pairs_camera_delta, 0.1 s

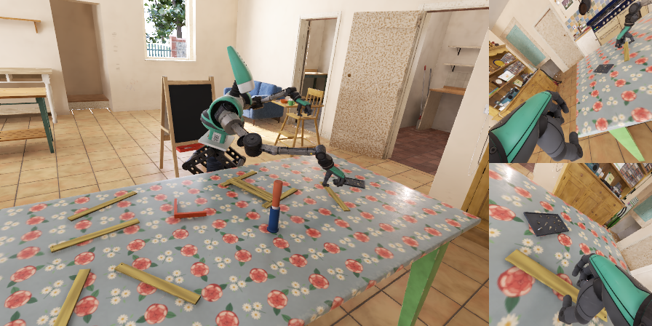R 448 125 1401, -6 92 38, 99 1 14, 25, tips 16 19 107, 17 74 108, 6 44 74, -10 40 66, -22 39 59. L 427 -326 1948, 13 97 21, -71 -6 70, 24, tips 17 -19 106, 17 -74 107, 6 -43 74, -10 -40 67, -21 -39 59. Base. Camera 1424, 6 -92 -38

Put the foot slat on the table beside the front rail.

R: position x=+4 y=+21 z=+13 rotation rx=+0.1 ry=-0.2 rz=+0.4 grip=+1 thumb thumb_x=+0 thumb_y=+0 thumb_z=+0 index index_x=+0 index_y=+1 index_z=+0 middle middle_x=+0 middle_y=+0 middle_z=+0 ring ring_x=+0 ring_y=+0 ring_z=+0 little little_x=+0 little_y=+0 little_z=+0 | L: position x=+0 y=+0 z=+0 grip=-1 thumb thumb_x=+0 thumb_y=+0 thumb_z=+1 index index_x=+0 index_y=+0 index_z=+0 middle middle_x=+0 middle_y=+0 middle_z=+0 little little_x=+0 little_y=+0 little_z=+0 | base forward=+0 left=+0 turn_left=+0.0
